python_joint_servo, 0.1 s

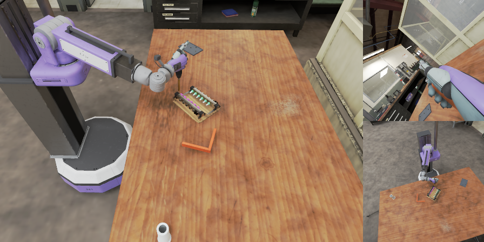R joints 26 80 66 94 -88 -12, 613 -18 1030, -16 99 2, 99 16 6, 0, tips 65 95 80, 22 31 67, 5 30 68, -11 29 69, -28 37 72. Torso joints 598. Base. Camera 653 -1021 1655, -1 66 -75, 100 2 0
arm.servo_j([0.450, 1.400, 0.066, 1.636, -1.544, -0.211])
arm.gripper.move(0.000)
arm.move_thumb(0.065, 0.095, 0.080)
arm.move_index(0.022, 0.031, 0.067)
arm.move_middle(0.005, 0.030, 0.068)
arm.move_ring(-0.011, 0.029, 0.069)
arm.move_little(-0.028, 0.037, 0.072)
torso.move(0.598)
base.move(0.000, 0.000, 0.000)

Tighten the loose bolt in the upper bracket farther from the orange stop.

arm.servo_j([0.490, 1.415, 0.060, 1.620, -1.599, -0.198])
arm.move_thumb(0.065, 0.096, 0.080)
arm.move_index(0.022, 0.032, 0.060)
arm.move_middle(0.005, 0.031, 0.060)
arm.move_ring(-0.012, 0.030, 0.062)
arm.move_little(-0.028, 0.036, 0.069)
